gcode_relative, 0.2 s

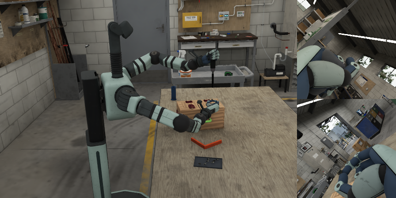R 611 -63 238, 25 95 19, 97 -26 -1, 0, tips 16 34 90, 16 45 91, 5 38 53, -8 36 47. L 604 -114 537, -12 -94 31, -97 4 -25, 0, tips 33 -53 86, 17 -30 65, 4 -27 62, -7 -25 57. Base. Camera -135 -1635 892, 20 92 -34, 97 -23 -5

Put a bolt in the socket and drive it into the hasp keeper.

T1 G91 G1 X0.5 Y0.0 Z0.1
T2 M100 (index) -0.9 0.1 -0.1
